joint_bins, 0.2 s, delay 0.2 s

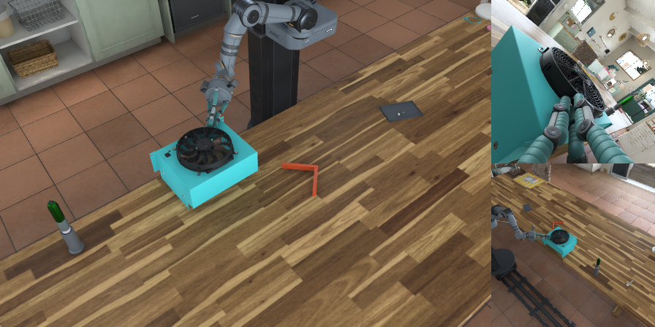R joints 37 56 61 99 104 84 -98, 377 -682 153, 71 -70 -11, 8 -8 99, 8. Torso joints 664. Base. Camera 1436 -1267 1205, -57 39 -72, 60 80 -4

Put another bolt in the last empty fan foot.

128 128 129 128 128 129 127 12 128 128 128 128
